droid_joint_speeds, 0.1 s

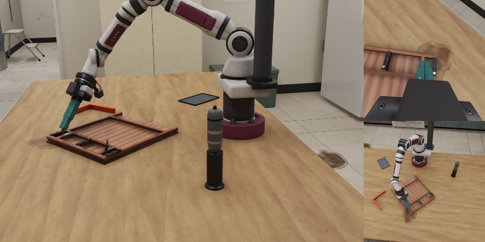R joints 17 55 85 55 44 -127, 554 -24 810, 45 45 -77, 70 -71 0, 0. Camera 360 1285 1254, -13 -94 -33, -99 14 -2

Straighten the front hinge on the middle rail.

[0.01, 0.03, -0.05, -0.08, 0.13, -0.06, 1.00]
